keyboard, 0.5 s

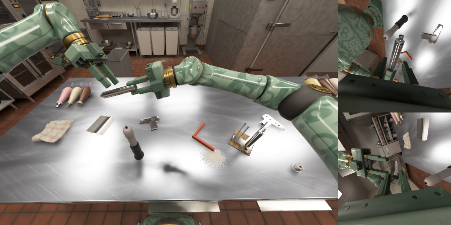R -127 225 335, -96 27 -2, 27 96 -9, 24. L -203 211 348, 56 75 -34, 8 35 93, 42. Base. Head 0 46. Camera 569, 0 72 69, 100 0 0

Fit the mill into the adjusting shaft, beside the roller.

R> d1 x23 L> a74 r1 w21 i11 q6 j5
